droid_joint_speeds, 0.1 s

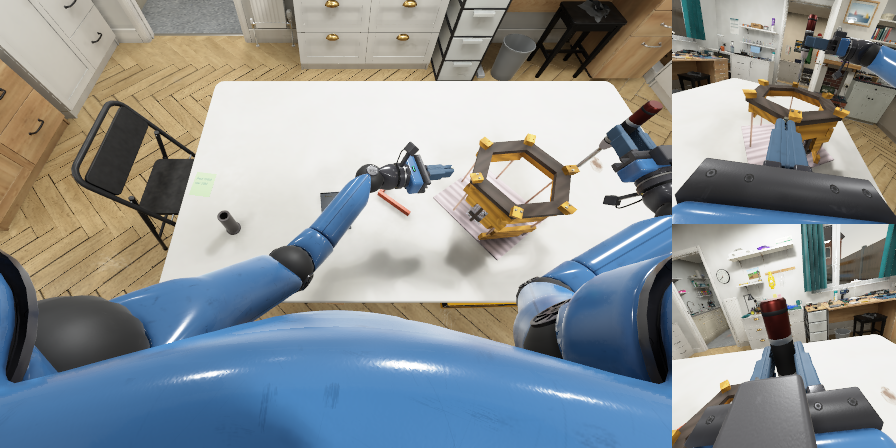R joints 61 30 78 82 -66 -71, 556 -664 356, 100 7 1, 7 -100 1, 30. L joints -35 29 59 84 -44 93, 549 -306 217, 18 -98 -10, -98 -18 0, 2. Torso joints 681. Base. Head 0 64. Camera 92 0 826, 44 0 -90, 0 -100 0

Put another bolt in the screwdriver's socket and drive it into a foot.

[-0.06, -0.14, 0.27, 0.05, -0.07, 0.18, 1.00, 0.00, -0.01, 0.03, -0.01, 0.00, 0.01, 1.00, 0.000, 0.000, 0.000, 0.00, 0.00, 0.00]
